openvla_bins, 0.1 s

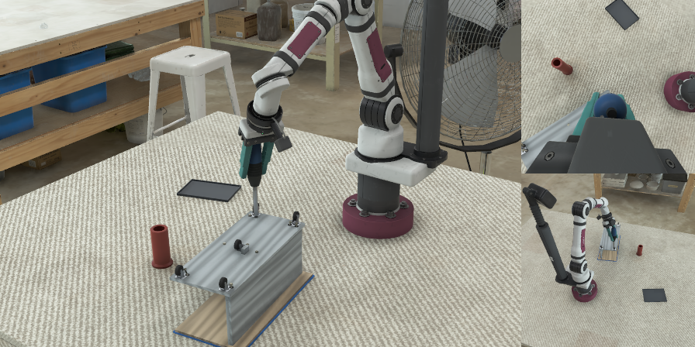R -16 -7 1620, -14 68 72, 91 -19 36, 33. Camera 887, -3 -91 -41

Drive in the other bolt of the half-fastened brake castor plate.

128 128 128 128 128 128 73
